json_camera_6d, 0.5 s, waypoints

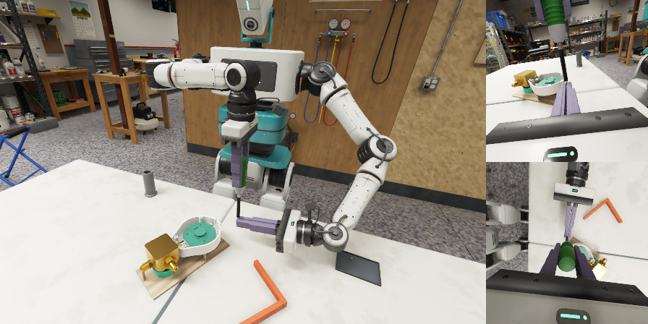R -9 43 605, -3 89 46, -34 42 -84, 33. L -6 178 670, -93 -6 35, 34 -41 84, 2. Base. Camera 540, 4 -89 -45
{"right": {"position": [-0.009, 0.043, 0.605], "rotation": [0.940, 0.183, -0.287, -0.339, 0.422, -0.841], "gripper": 0.033}, "left": {"position": [-0.006, 0.178, 0.670], "rotation": [-0.092, -0.908, -0.408, 0.344, -0.414, 0.843], "gripper": 0.002}, "base": [0.000, 0.000, 0.000]}

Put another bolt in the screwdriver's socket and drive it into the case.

{"right": {"position": [-0.008, 0.053, 0.610], "rotation": [0.940, 0.182, -0.287, -0.338, 0.420, -0.842], "gripper": 0.000}, "left": {"position": [-0.006, 0.178, 0.670], "rotation": [-0.091, -0.908, -0.408, 0.344, -0.414, 0.843], "gripper": 0.000}, "base": [0.000, 0.000, 0.000]}
